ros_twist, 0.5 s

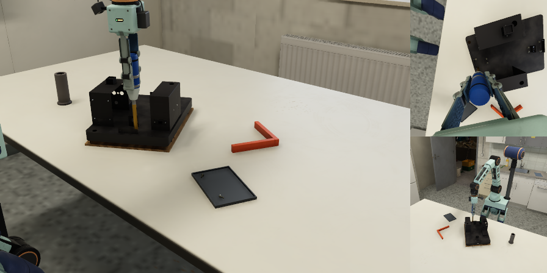R 433 -100 187, 0 0 -100, 84 54 0, 36. Base. Camera -203 -953 514, 66 62 -42, 69 -73 0

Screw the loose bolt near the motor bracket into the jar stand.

twist: {linear: {x: 0.000, y: 0.000, z: 0.010}, angular: {x: 0.00, y: 0.00, z: 0.00}}
gripper: {position: 0.001}
cmd_vel: {linear: {x: 0.000, y: 0.000}, angular: {z: 0.000}}
